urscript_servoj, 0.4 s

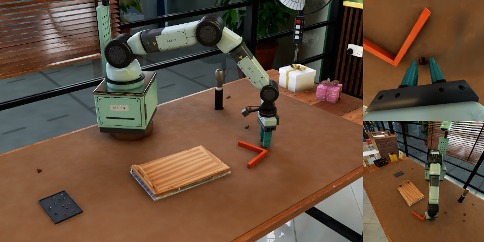R joints 6 69 3 73 -5 39 -17, 583 -72 24, 0 0 -100, -27 96 0, 31. Camera 485 -1601 875, -14 88 -45, 99 15 -2
servoj([0.1025, 1.2015, 0.0543, 1.2679, -0.0799, 0.6767, -0.2981])
rq_move(170)

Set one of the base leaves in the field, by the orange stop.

servoj([0.1019, 1.2143, 0.0539, 1.2581, -0.0802, 0.6729, -0.2980])
rq_move(171)
